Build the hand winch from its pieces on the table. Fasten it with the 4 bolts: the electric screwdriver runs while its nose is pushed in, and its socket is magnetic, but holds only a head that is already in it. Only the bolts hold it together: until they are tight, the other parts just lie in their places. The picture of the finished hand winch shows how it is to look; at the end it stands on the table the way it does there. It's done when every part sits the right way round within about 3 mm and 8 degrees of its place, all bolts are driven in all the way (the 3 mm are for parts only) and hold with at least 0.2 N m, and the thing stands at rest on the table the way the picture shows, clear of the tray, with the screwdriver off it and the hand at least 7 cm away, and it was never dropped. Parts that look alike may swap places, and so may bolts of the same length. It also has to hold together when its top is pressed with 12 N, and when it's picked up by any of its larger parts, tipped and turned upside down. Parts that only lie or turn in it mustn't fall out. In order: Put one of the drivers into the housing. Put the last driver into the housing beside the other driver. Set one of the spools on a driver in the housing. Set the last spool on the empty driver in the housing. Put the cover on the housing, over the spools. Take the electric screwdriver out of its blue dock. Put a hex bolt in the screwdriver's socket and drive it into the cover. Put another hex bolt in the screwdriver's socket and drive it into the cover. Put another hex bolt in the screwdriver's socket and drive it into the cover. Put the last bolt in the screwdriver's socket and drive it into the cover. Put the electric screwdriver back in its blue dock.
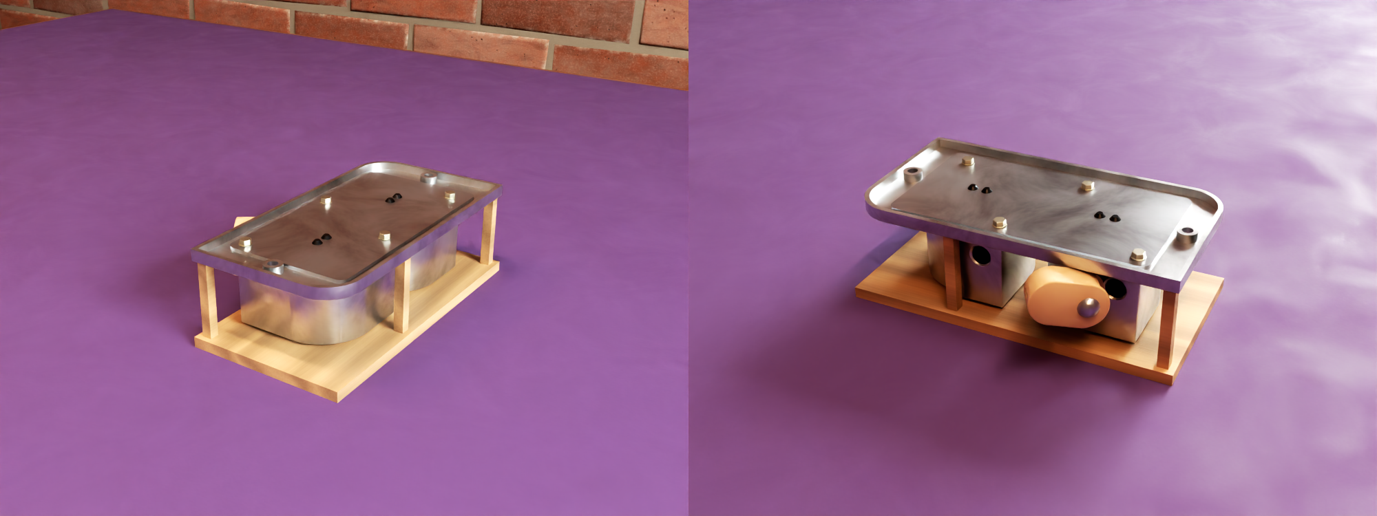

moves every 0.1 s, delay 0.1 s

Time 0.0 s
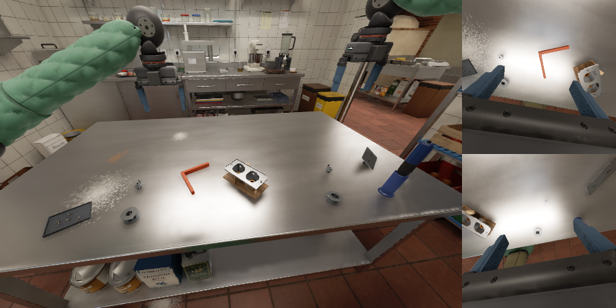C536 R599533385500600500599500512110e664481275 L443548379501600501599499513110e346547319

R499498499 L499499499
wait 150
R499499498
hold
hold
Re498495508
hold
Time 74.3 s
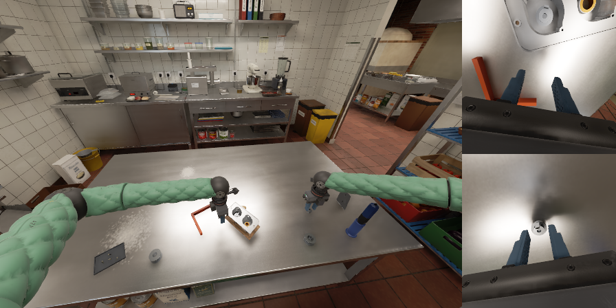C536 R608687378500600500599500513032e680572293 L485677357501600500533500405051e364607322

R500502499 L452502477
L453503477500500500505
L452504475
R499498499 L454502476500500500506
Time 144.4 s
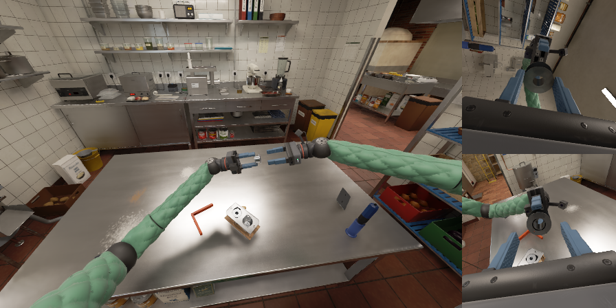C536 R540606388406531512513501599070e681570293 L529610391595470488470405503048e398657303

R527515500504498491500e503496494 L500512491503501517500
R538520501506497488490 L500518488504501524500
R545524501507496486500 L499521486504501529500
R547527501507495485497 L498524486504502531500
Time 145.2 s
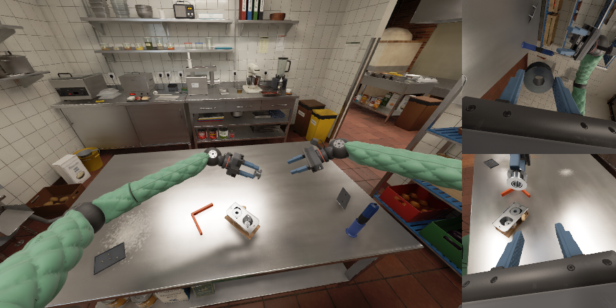C536 R569623390418557511501483599053e686566281 L529625383594532486531405494048e373619322

R548525501506493485500 L494521486504501532500
R548524501505493485497 L493520486503501531500
R549526501504493484500 L493520487503500531500
R547526502504492484497 L493519487503499530500e532456528
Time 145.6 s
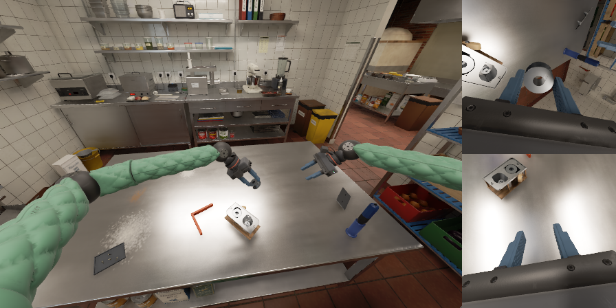C536 R593636391434574508485476596047e687565277 L527637377565575488574434488048e375595334

R547526502504492485500 L492518487503498531500
R548526502504492485497 L491518488503497531500
R549525502503491485500 L492517487504497531500
R547523502502491485500e497502510 L492516486504497529500
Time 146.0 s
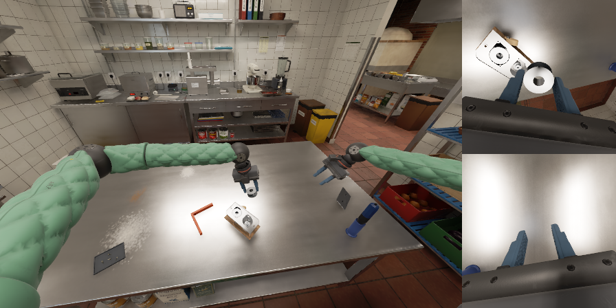C536 R615648393451587506468475591041e687565276 L523646372526596493596474489048e388576344

R547524501502491485500 L493517485504496528500
R548523502502491485500 L494520482503495523500e549489514
R548524501501491485500e496505512 L496525478502493515500
R548523501501490485503 L497529477502493508500
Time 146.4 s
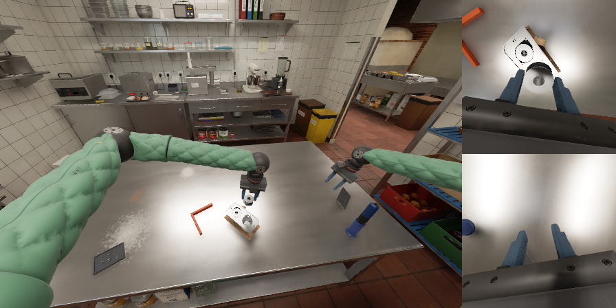C536 R636659394469595503451481585041e686565276 L519654367486599500599514495048e406566351

R548521502501490485500 L498529478502493503500
R546523501500491486500 L499527482501494500500
R542520502500492487500 L500521488
R534516501500493490503 L500516493500499500500
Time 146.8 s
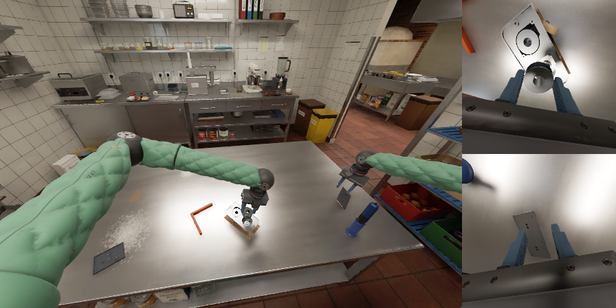C536 R657670395489599501436493577041e686566279 L519667358479598500598521506048e411572352

R520509500500496494503 L500511496
R508503500500498497496 L500507497
R502499500500499498500 L500503498
L499501499
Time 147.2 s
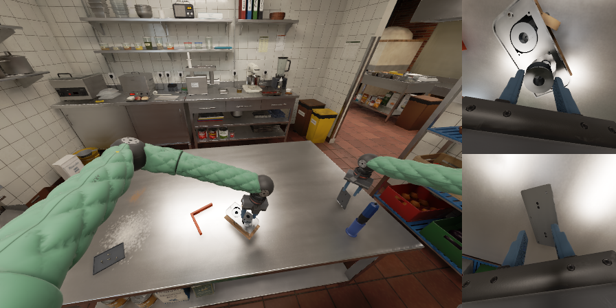C536 R667675395499600500431500572041e685568280 L519672356479598500597521507048e411577351

L499500499
R498498499
hold
hold
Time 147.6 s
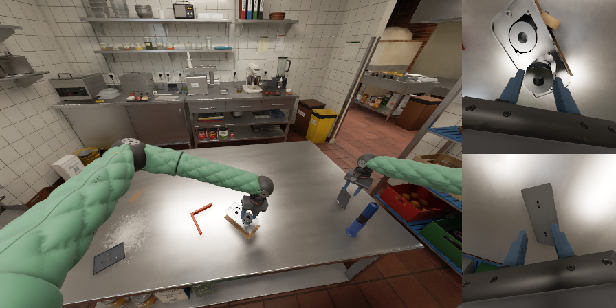C536 R668675396500600500430500572040e685568281 L519673356479598500598521507048e412577351

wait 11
L499499499501499500500
L499500499
L500502499500499500500e507502501
L500503499
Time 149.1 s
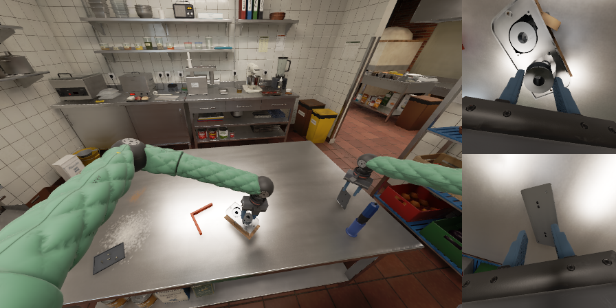C536 R667675396500600500430500572040e685568281 L519674356479598500597521508048e412577351

L499503500
L499503500
L500502499
hold
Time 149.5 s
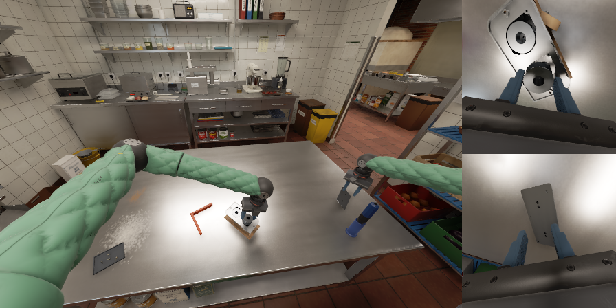C536 R667675396500600500430500572040e685568281 L519676357479598500597521508048e412578351

L501500499
L501500499
L501500499
L500499499500500497500
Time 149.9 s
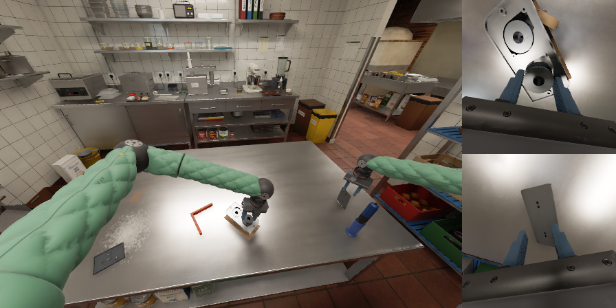C536 R667675396500600500430500572040e685568281 L520677357479598500597521508048e413579351

L499499499500500494500
L498499499500500492500
L498499499500500491500
L497499499500500491500
